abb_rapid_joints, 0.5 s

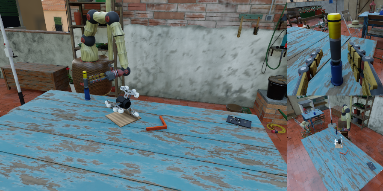R joints -66 28 53 87 -53 85 -10, 363 195 162, 51 -84 -20, -86 -52 0, 60. Torso joints 253. Base. Camera 1635 923 664, -89 -21 -41, -24 97 2
MoveAbsJ [-65.7,28.0,52.9,86.6,-53.3,85.0,-10.1], vmax, fine, tool0;
g_MoveTo 60.3;
Set_torso [253.3];
Set_base [0.0,0.0,0.0];

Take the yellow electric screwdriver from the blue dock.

MoveAbsJ [-63.6,27.9,54.0,87.5,-55.5,84.0,-8.6], vmax, fine, tool0;
